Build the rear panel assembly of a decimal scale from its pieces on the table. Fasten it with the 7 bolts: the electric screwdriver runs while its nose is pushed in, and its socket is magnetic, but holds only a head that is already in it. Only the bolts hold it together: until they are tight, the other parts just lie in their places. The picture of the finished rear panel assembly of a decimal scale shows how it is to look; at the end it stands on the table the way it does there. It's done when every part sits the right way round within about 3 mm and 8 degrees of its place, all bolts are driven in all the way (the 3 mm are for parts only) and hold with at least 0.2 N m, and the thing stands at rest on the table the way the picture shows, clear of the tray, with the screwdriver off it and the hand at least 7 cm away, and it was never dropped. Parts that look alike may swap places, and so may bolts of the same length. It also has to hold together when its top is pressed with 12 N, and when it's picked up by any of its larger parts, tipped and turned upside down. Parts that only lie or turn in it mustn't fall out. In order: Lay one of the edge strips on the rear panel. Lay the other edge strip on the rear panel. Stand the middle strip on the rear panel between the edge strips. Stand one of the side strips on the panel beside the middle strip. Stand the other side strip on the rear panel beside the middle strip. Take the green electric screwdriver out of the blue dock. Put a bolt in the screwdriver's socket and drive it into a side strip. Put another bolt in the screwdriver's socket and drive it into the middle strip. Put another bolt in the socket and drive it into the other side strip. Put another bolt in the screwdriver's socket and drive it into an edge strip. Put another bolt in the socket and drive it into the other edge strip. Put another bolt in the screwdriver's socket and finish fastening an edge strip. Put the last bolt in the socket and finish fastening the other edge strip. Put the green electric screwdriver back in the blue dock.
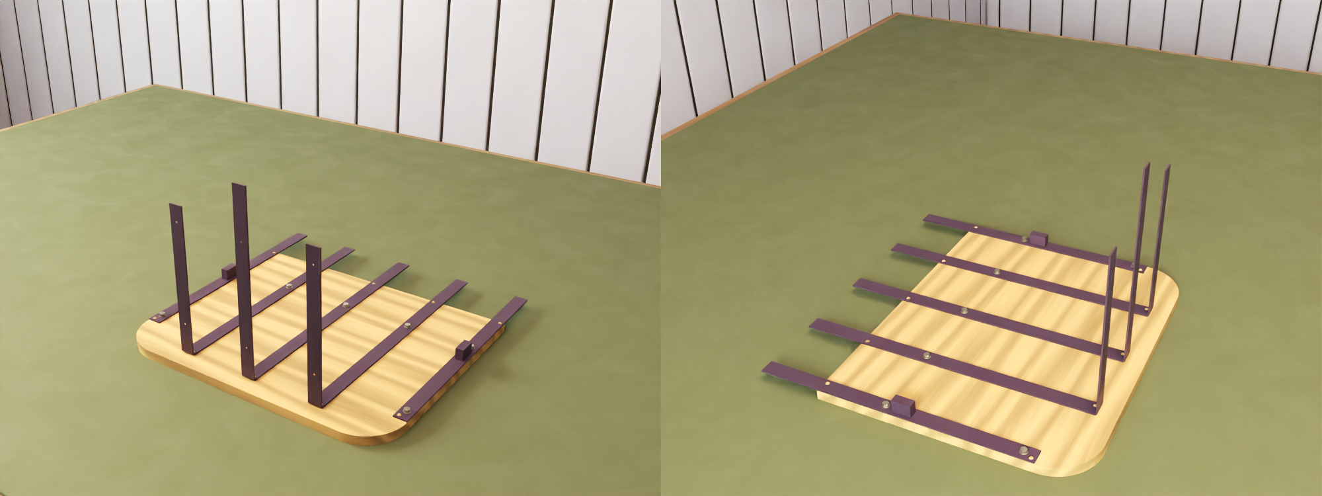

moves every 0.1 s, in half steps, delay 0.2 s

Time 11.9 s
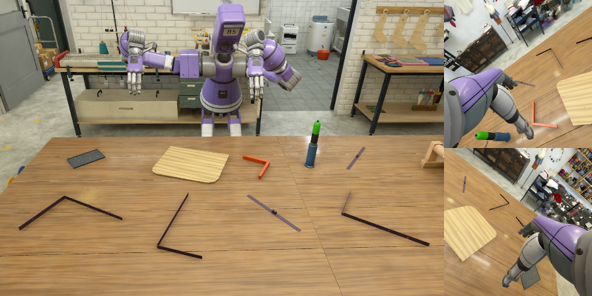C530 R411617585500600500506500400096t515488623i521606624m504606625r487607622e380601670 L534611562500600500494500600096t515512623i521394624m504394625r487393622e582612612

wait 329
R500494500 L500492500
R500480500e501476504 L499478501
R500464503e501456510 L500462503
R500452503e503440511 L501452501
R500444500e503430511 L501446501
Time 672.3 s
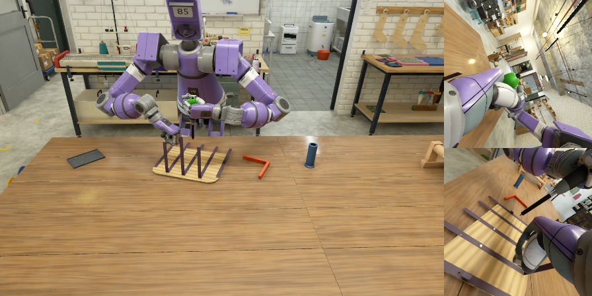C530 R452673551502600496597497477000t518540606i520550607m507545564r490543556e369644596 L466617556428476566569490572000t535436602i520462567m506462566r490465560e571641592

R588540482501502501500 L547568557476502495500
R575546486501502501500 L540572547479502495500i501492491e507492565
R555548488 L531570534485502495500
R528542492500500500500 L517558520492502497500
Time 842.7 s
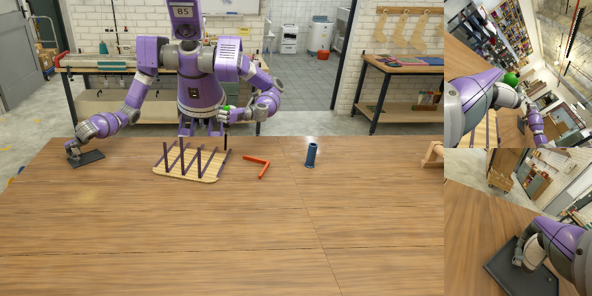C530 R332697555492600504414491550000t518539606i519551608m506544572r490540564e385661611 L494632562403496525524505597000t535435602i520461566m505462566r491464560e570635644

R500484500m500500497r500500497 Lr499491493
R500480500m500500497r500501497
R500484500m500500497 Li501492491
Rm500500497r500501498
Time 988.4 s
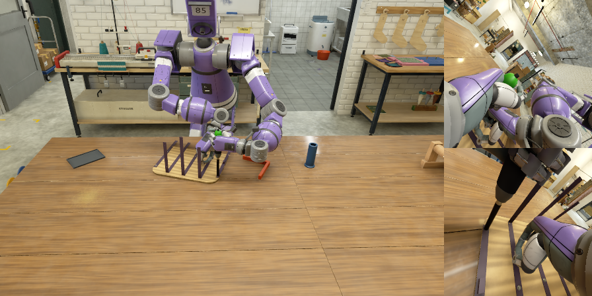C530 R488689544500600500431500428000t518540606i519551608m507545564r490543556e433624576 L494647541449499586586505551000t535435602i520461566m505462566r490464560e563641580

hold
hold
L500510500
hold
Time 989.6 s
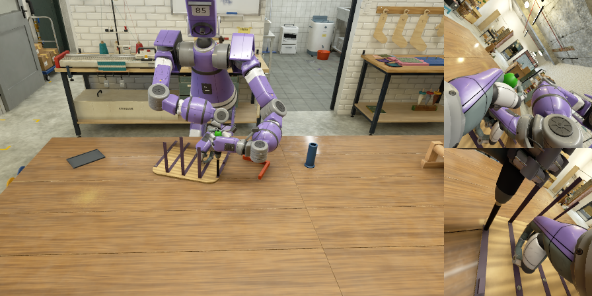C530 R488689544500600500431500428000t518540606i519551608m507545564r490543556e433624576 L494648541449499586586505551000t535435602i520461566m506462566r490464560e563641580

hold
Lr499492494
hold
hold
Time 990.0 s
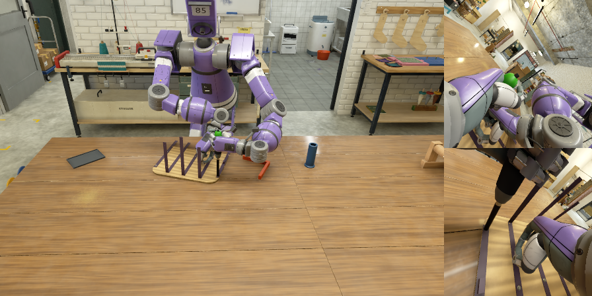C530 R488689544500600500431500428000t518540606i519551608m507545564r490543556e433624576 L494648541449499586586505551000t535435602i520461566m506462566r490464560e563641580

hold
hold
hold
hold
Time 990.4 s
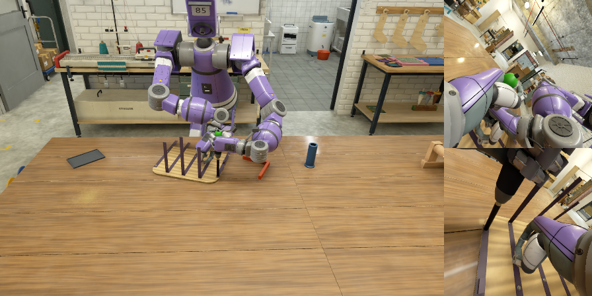C530 R488689544500600500431500428000t518540606i519551608m507545564r490543556e433624576 L494648541449499586586505551000t535435602i520461566m506462566r490464560e563641580

hold
hold
hold
hold
Lr499493493
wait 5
Lm499492494
hold
Lr499492494
hold
hold
hold
hold
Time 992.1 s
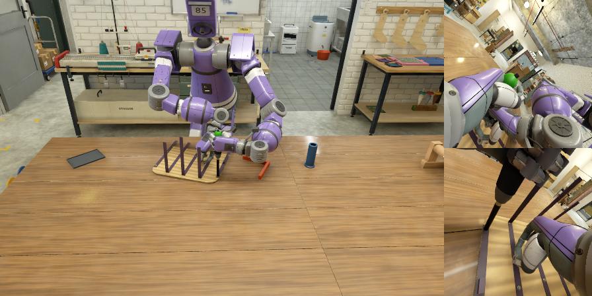C530 R488689544500600500431500428000t518540606i519551608m507545564r490543556e433624576 L494648541449499586586505551000t535435602i520461566m505462566r490464560e563641580

hold
Lm500492493
hold
hold
hold
hold
hold
Lr500492494
hold
hold
hold
hold
Lm500492493
hold
hold
hold
Lr499492494
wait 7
R500494500e497506503 L500488500
R500482500e493512504 L500442500e524482499
R499468499 L501416499
R499460501 L501422499r499492494
R500460500 L500456500
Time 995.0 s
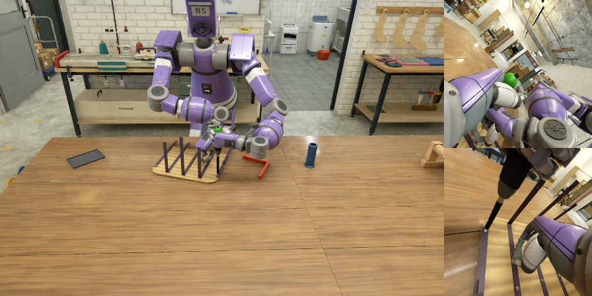C530 R488687544500600500431500428000t518540606i519551608m507545564r490543556e432626576 L494640541449498586586504551000t535435602i520461566m505462566r490464560e565640580

R500466500 L500480500
R500478500
hold
hold
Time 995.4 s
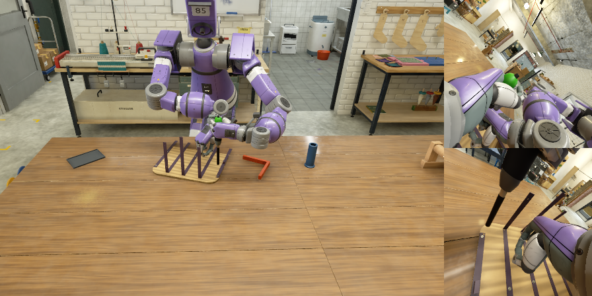C530 R487679544500600500431500428000t518540606i519551608m507545564r490543556e431623575 L494632541449498586586504551000t535435602i520461566m505462566r490464560e568637579

hold
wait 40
Lr500492493 B499502500
B498506500
B497510500
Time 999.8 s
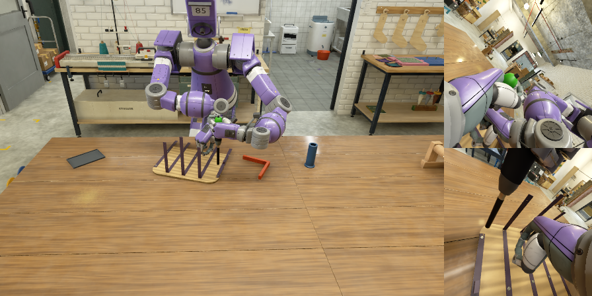C530 R488678544500600500431500428000t518540606i519551608m507545564r490543556e431623575 L494632541449498586586504551000t535435602i520461566m505462566r490464560e568637579

B496513500
Lr499492494 B494516500
B493520500
Lm501492494 B492523500
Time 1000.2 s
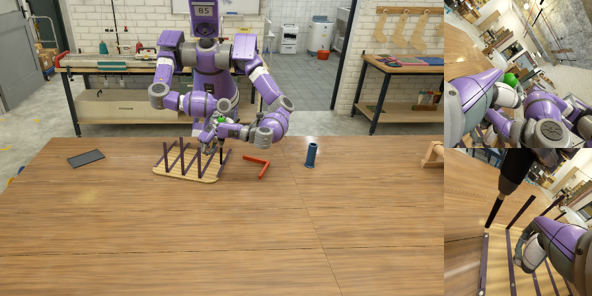C530 R491678544500600500431500428000t518540606i519551608m507545564r490543556e435623575 L498632541449498586586504551000t535435602i520461566m505462566r491464559e572637580

B492525500
R500500500 Lm500492494 B491528500
B490530500
B489532500
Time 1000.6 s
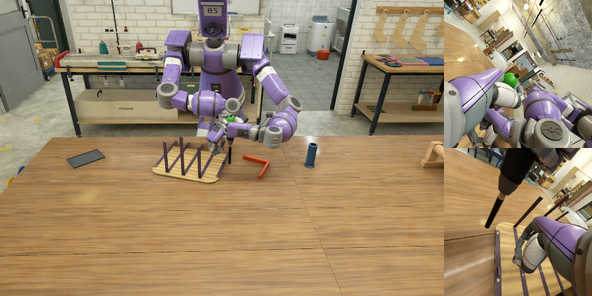C530 R501678546500600500431500428000t518540606i519551608m507545564r490543556e445623577 L508632543449498586586504551000t535435602i520461566m506462566r491464559e582637581

B488534500
B487536500
B487537500
B487538500
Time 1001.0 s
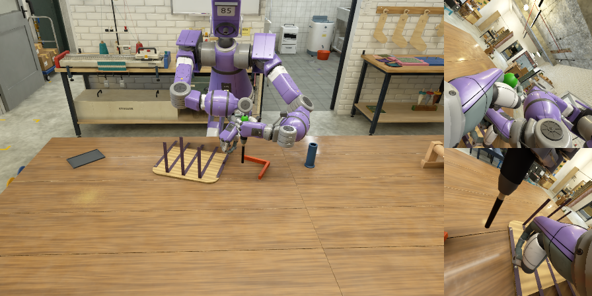C530 R516678548500600500431500428000t518540606i519551608m507545564r490543556e459623579 L522632545449498586586504551000t535435602i520461566m506462566r490464559e596637584

B487539500
B487539500
B487539501
B486539501
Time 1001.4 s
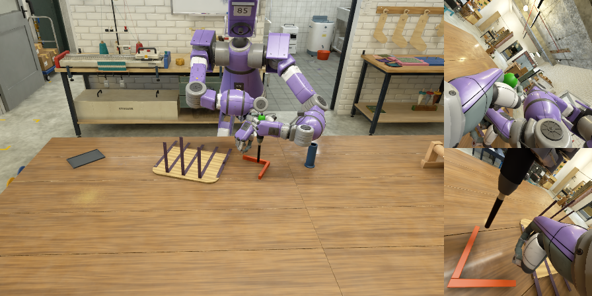C530 R533678551500600500431500428000t518540606i519551608m507545564r490543556e476623582 L540632548449498586586504551000t535435602i520461566m506462566r490464559e613637586

B486539500
B487538500
B488537500
B488536500
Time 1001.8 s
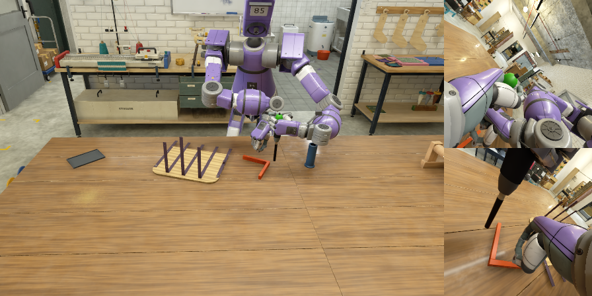C530 R550678554500600500431500428000t518540606i519551608m507545564r490543556e494623585 L557632551449498586586504551000t535435602i520461566m506462566r490464559e631637589

B488534500
B489532500
Lm499493493 B490529500
B491527500
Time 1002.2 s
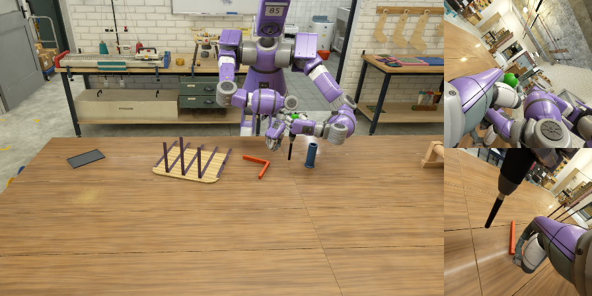C530 R567678556500600500431500428000t518540606i519551608m507545564r490543556e510623587 L574632553449498586586504551000t535435602i520461566m506462566r490464559e647637592

B492524500
Lr499492495 B493522500
B494518500
B494515500
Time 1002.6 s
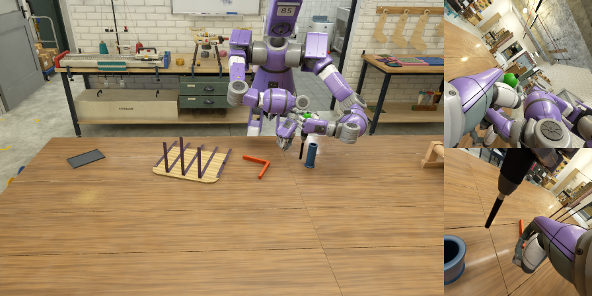C530 R579678558500600500431500428000t518540606i519551608m507545564r490543556e522623589 L586632555449498586586504551000t535435602i520461566m505462566r490464559e659637594

B495512500
B497508500
Lm500492494 B499505500
hold
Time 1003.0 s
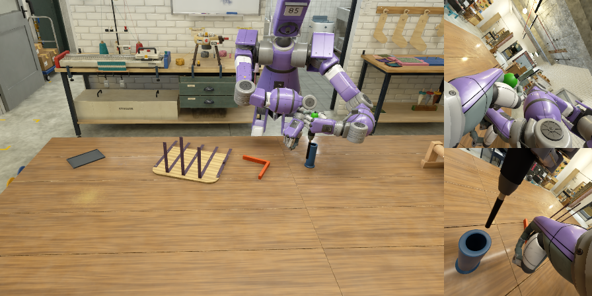C530 R586678560500600500431500428000t518540606i519551608m507545564r490543556e530623591 L593632557449498586586504551000t535435602i520461566m505462566r490464560e666637595

hold
hold
Lr499492494
hold
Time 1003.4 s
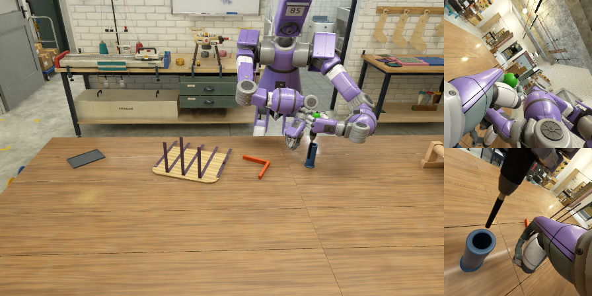C530 R587678559500600500431500428000t518540606i519551608m507545564r490543556e531623591 L594632557449498586586504551000t535435602i520461566m505462566r490464560e667637595

hold
Lm501493493
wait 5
Lr499493494
Lm500492494
hold
Lm499492494
hold
hold
hold
Lr500492493
hold
hold
hold
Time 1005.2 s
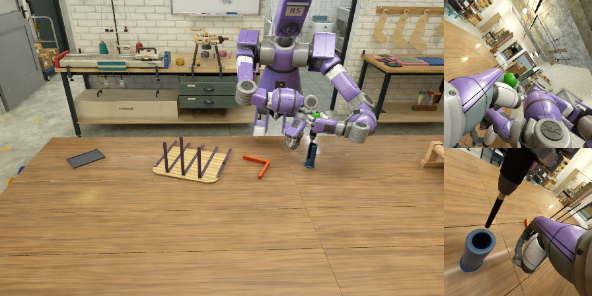C530 R587678560500600500431500428000t518540606i519551608m507545564r490543556e531623591 L594632557449498586586504551000t535435602i520461566m505462566r490464559e667637595

hold
hold
hold
Lm500493493
hold
hold
Lr499492494
hold
hold
hold
Lm501492494
hold
hold
Lm500492494
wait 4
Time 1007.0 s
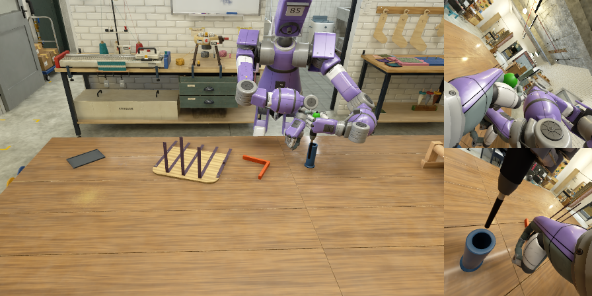C530 R587678560500600500431500428000t518540606i519551608m507545564r490543556e531623591 L594632557449498586586504551000t535435602i520461566m505462566r490464559e667637595

Lm499492494
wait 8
Lr499492495
hold
hold
hold
Lr500492494
Lm501493493
hold
hold
hold
hold
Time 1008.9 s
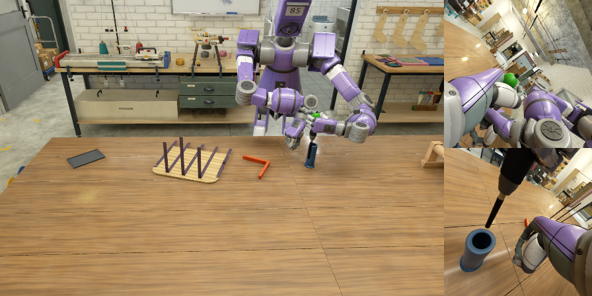C530 R587678560500600500431500428000t518540606i519551608m507545564r490543556e531623591 L594632557449498586586504551000t535435602i520461566m506462566r491464560e667637595

hold
Lm499492493
hold
Rt500506497i501494496 L500498500r499493494
R500496500500492500500t501511493i502489492m500500501r500500501 L494488497497498497500
R499494499500484500500t502517489i504484488 L487478496496498496500
R497490497500476500500t502518488i504484487m500500499r499500500 L480466494496496496500m500492494
R497486497500470500500r500500499 L475458491496494496500
R500484497500466500500t502514491i503488491 L476450490496490496500
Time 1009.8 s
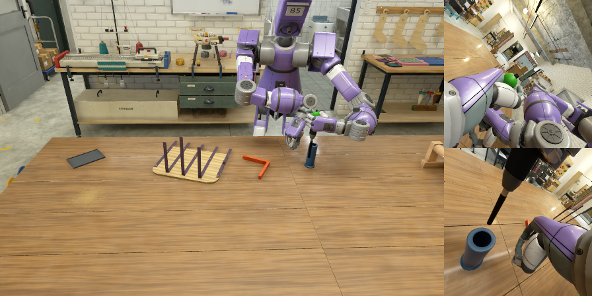C530 R587678560500600500435500424000t518540606i519551608m507545564r490543557e529622590 L593630556448499585585504552000t535435602i520461566m505462566r490464559e668636595

R499486496500466500500 L478448491497486497500
R499486496500464500500m500500501e468474495 L483448494499480499500
R497484497500464500500 L489450497501474501500r499493493
R497482497501464499500r500500501 L500454503503472506500
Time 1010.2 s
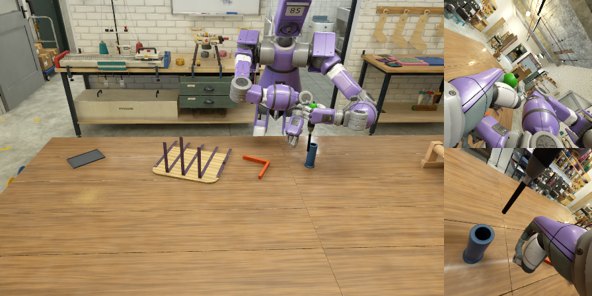C530 R587675559500600499455499411000t518541606i519549607m507545563r490543556e523618590 L587620554442503582582503557000t535435602i520461566m505462566r490464559e668633593

R500484497501464499500 L511462514503474506500
R500486497500464500500 L524470527501478504500
R499484496500464500500e466474502 L532478536501482504500e549498556
R497484497500464500500 L533490537500490503500r499492494
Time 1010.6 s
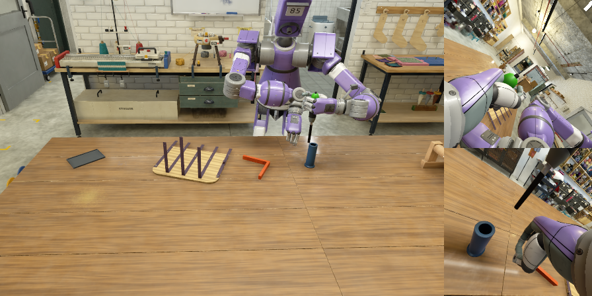C530 R586671558500600500480500402000t518541606i519549607m507545564r490543557e516613589 L586611554428500570569504572000t535435602i520461566m505462566r490464559e676632599

R497486497501464499500 L529502533500494500500e528504546
R496486496501464499500 L522510526
R499484496500464500500 L517514517499498499500e509512527
R500486497500468500500 L511516512
